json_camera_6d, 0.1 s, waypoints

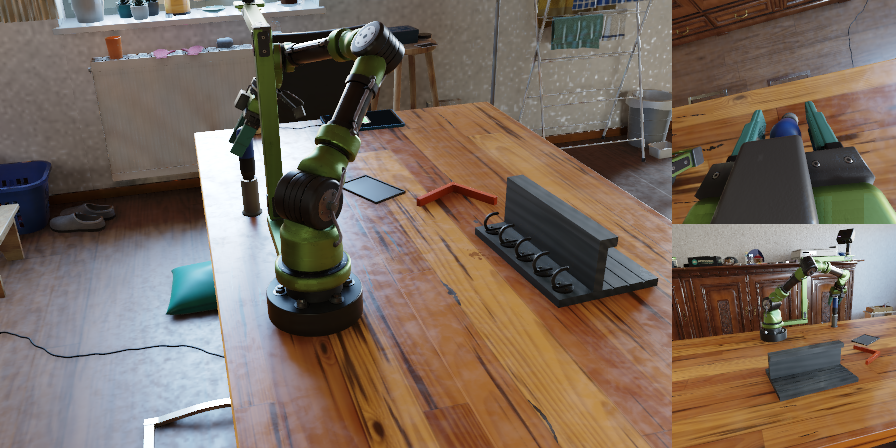R -220 -177 1572, -49 82 30, -18 -44 88, 58. Camera 1447, -4 -90 -44
{"arm": {"position": [-0.220, -0.177, 1.572], "rotation": [-0.854, -0.374, -0.361, -0.181, -0.436, 0.882], "gripper": 0.058}}

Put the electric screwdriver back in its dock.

{"arm": {"position": [-0.217, -0.188, 1.566], "rotation": [-0.853, -0.379, -0.359, -0.180, -0.433, 0.884], "gripper": 0.058}}
